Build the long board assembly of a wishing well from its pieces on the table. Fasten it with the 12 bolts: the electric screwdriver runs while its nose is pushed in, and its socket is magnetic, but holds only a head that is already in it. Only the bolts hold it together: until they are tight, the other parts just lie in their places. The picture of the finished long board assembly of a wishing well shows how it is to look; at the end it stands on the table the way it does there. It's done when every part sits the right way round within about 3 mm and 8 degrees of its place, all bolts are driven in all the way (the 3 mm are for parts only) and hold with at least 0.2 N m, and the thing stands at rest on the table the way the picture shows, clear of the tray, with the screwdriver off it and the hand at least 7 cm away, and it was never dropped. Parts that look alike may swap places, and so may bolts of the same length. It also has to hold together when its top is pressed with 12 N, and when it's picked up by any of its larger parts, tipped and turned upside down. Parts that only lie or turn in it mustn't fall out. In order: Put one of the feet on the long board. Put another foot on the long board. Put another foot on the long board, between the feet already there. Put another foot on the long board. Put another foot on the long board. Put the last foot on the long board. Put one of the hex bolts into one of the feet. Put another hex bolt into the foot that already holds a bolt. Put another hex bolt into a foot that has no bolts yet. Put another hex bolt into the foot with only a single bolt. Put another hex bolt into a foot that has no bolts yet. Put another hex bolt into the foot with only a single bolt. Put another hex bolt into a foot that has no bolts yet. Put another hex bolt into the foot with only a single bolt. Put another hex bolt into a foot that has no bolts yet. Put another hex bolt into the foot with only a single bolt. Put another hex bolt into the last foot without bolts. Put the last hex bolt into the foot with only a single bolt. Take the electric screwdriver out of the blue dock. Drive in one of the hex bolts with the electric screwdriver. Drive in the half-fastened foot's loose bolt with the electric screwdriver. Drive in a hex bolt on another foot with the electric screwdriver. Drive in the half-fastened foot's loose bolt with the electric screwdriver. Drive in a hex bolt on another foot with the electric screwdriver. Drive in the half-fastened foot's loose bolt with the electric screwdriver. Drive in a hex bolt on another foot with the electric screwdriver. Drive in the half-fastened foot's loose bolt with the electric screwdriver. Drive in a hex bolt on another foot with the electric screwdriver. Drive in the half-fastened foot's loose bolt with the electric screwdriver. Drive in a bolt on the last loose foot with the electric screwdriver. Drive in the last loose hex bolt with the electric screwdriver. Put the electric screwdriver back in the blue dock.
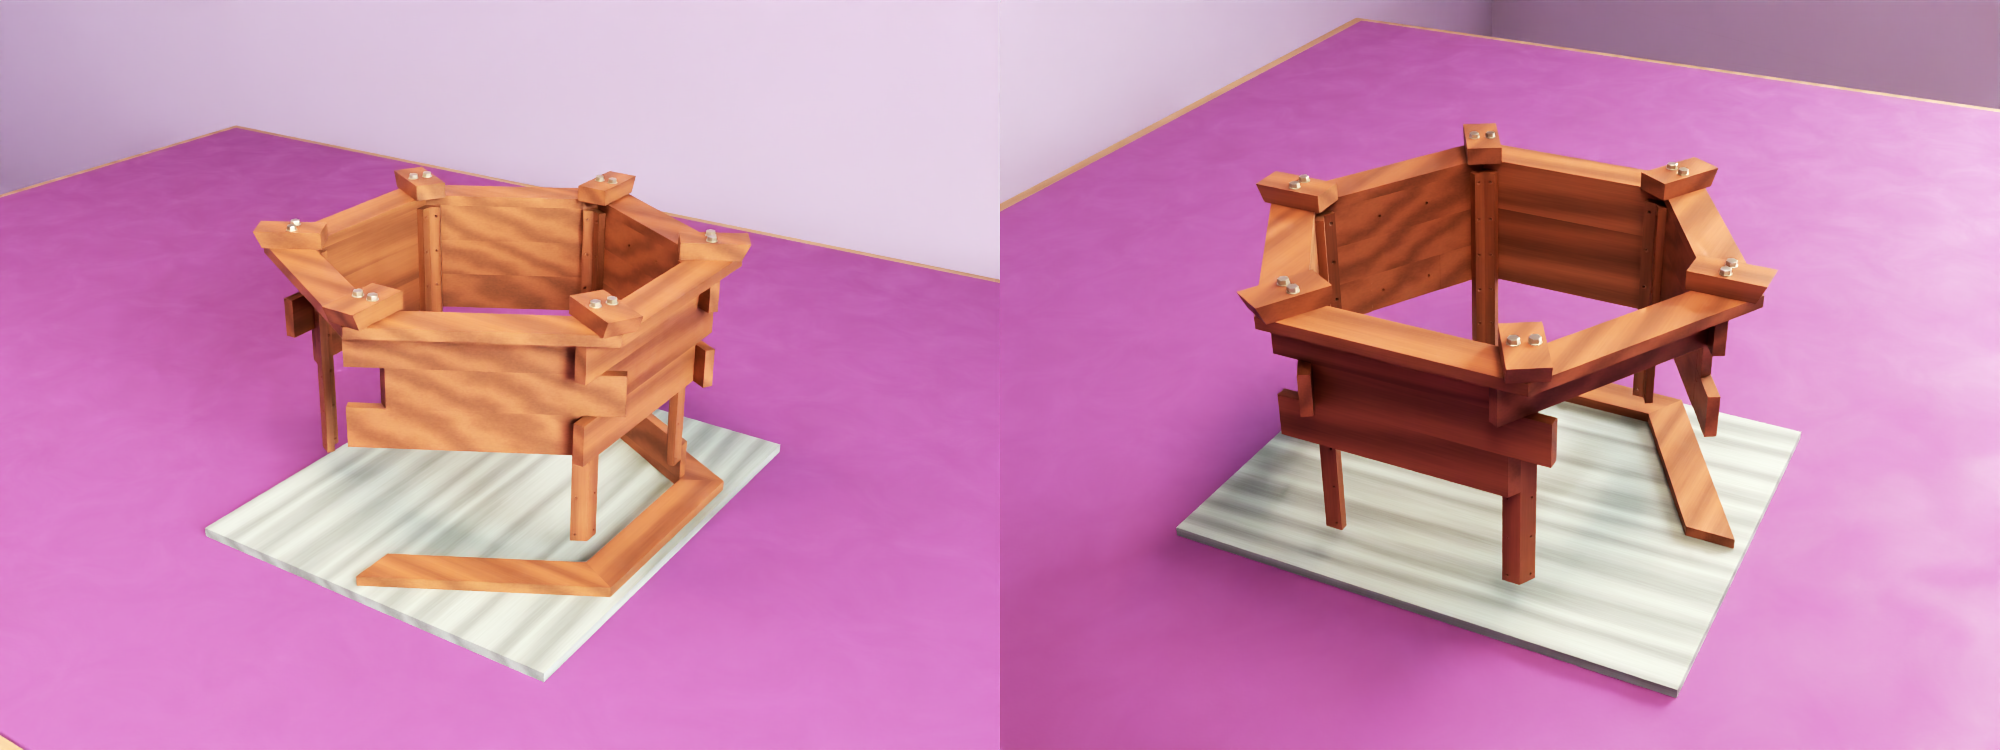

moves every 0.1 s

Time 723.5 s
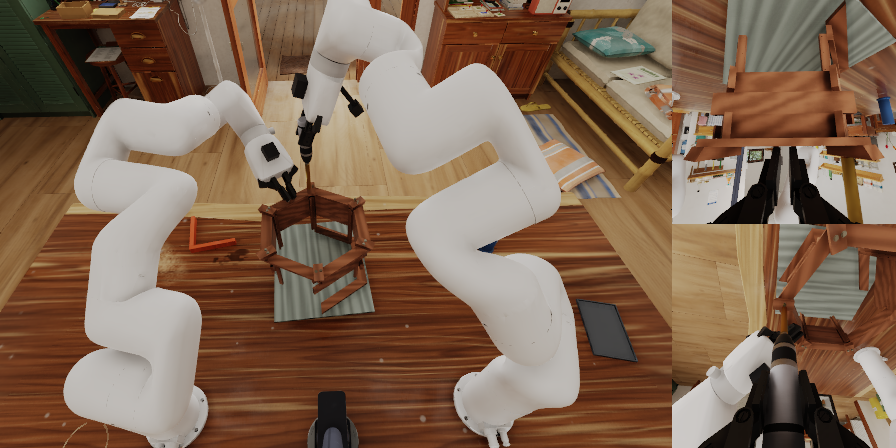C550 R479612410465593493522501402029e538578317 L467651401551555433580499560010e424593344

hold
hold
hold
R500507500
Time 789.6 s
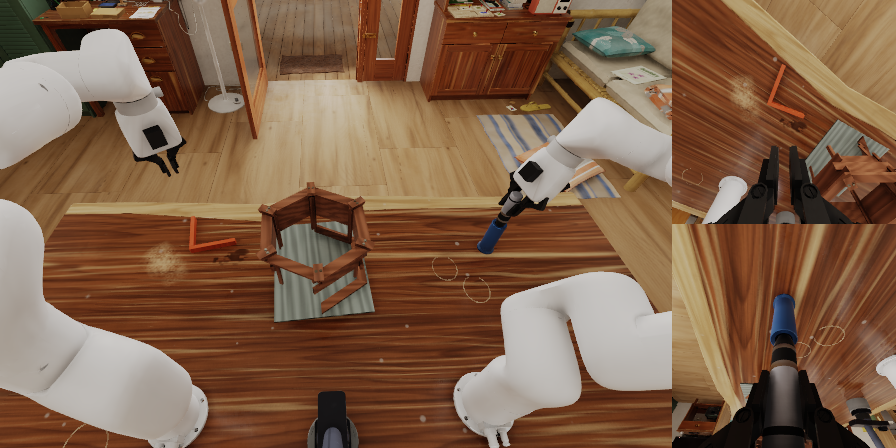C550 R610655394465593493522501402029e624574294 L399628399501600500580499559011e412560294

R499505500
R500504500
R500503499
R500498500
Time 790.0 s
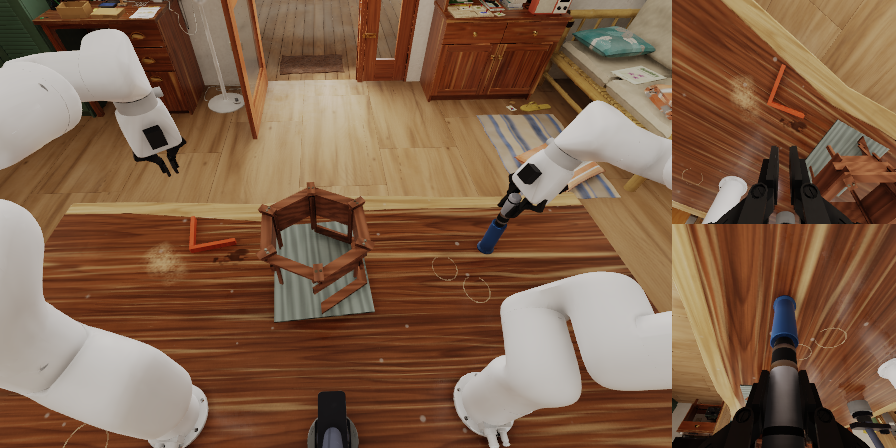C550 R610656394465593493522501402029e624574294 L399628399501600500580499559011e412560294

hold
hold
hold
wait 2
R500500499500500500521
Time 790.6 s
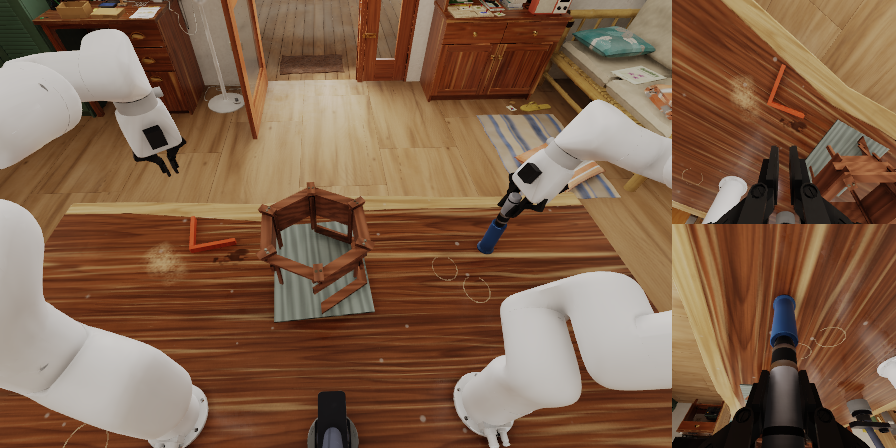C550 R610655394465593493522501402029e624574294 L399628399501600500580499559011e412560294

hold
hold
hold
hold
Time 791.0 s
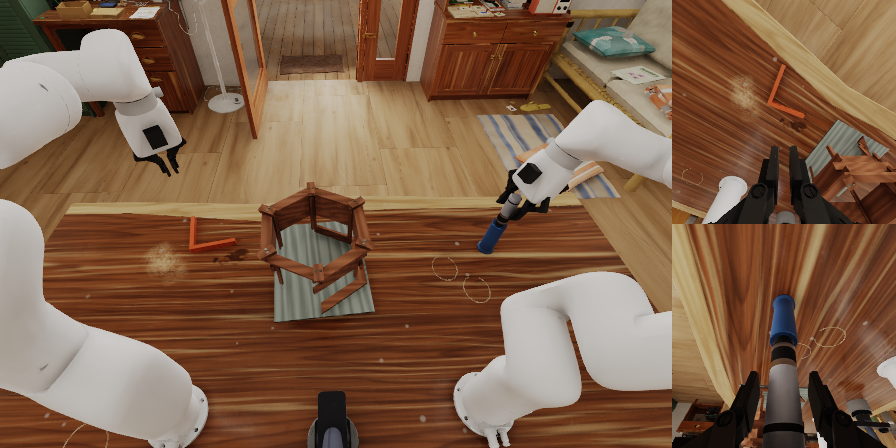C550 R610655394465593493522501402050e624574294 L399628399501600500580499559011e412560294

hold
hold
R501496501
R503490501
R506481502
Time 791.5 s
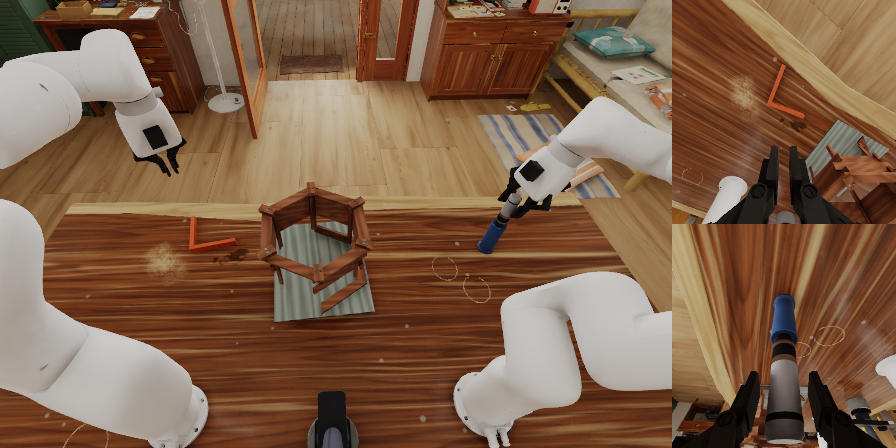C550 R610653394465593493522501402050e623574294 L399628399501600500580499559011e412560294

R510474503
R513467503
R513467501500500500500e498499500
R510472502
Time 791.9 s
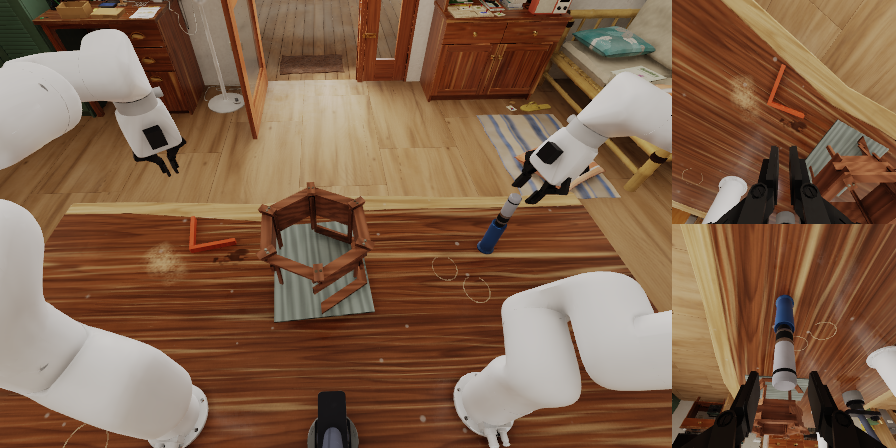C550 R615640395465594494522501402050e622573294 L399628399501600500580499560011e412560294

R507483502
R502492501
hold
hold
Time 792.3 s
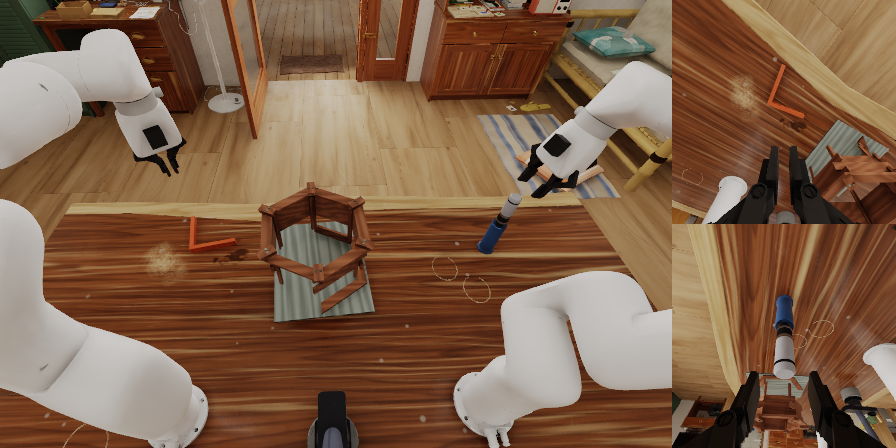C550 R616637396465594493522501402050e622573294 L399628399501600500580499559011e412560294

R500500500
hold
hold
hold
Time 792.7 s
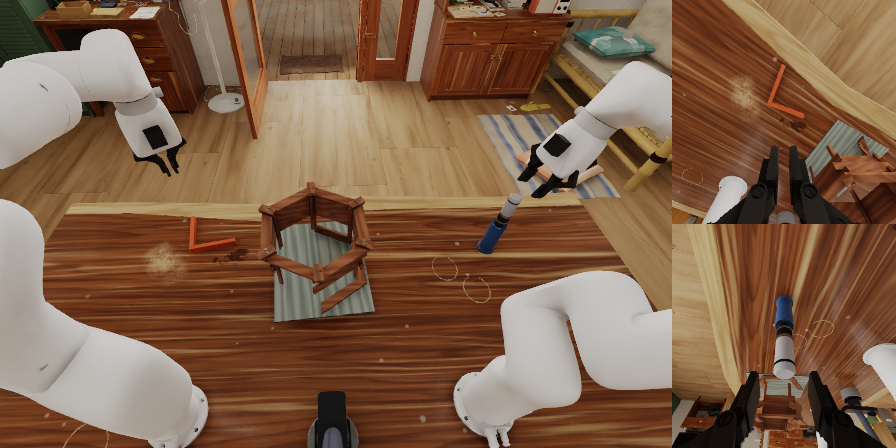C550 R616637396465594493522501402050e622573295 L399628399501600500580499559011e412560294

hold
hold
hold
hold
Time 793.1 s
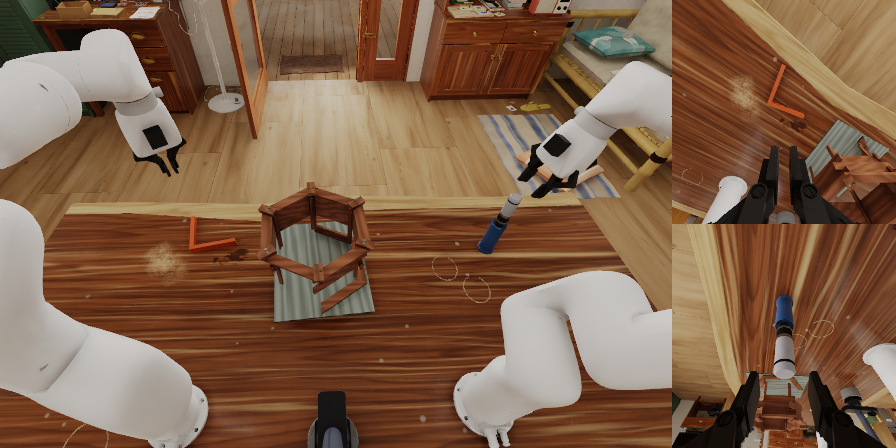C550 R617637396465594493522501402050e622573295 L399628399501600500580499560011e412560294

done
